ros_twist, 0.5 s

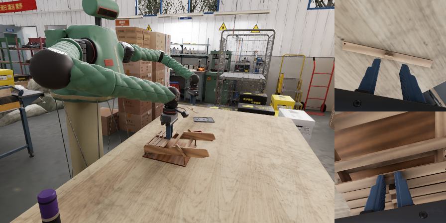R 635 -221 842, 0 -1 -100, 0 -100 1, 17. L 558 557 823, 0 0 -100, -66 75 1, 34. Camera 947 -1071 1248, -34 89 -29, 93 37 3

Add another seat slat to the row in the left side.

right_twist: {linear: {x: 0.000, y: 0.000, z: 0.003}, angular: {x: -0.01, y: -0.01, z: 0.00}}
right_gripper: {position: 0.032}
left_twist: {linear: {x: 0.001, y: 0.000, z: -0.001}, angular: {x: 0.00, y: 0.00, z: 0.00}}
left_gripper: {position: 0.034}
